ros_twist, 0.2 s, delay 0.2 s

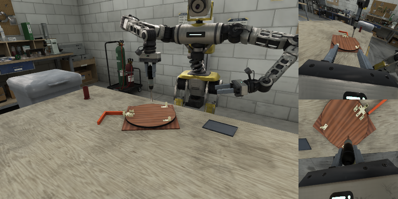R 432 -151 241, 0 0 -100, 0 -100 0, 31. L 366 205 180, 31 -94 -15, -95 -31 0, 60. Base. Camera 1280 328 481, -80 -47 -37, -49 87 -4

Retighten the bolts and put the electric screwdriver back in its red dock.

right_twist: {linear: {x: 0.161, y: -0.116, z: -0.017}, angular: {x: 0.00, y: 0.00, z: 0.00}}
right_gripper: {position: 0.021}
left_twist: {linear: {x: 0.000, y: 0.000, z: 0.000}, angular: {x: 0.00, y: 0.00, z: 0.00}}
left_gripper: {position: 0.060}
cmd_vel: {linear: {x: 0.000, y: 0.000}, angular: {z: 0.00}}
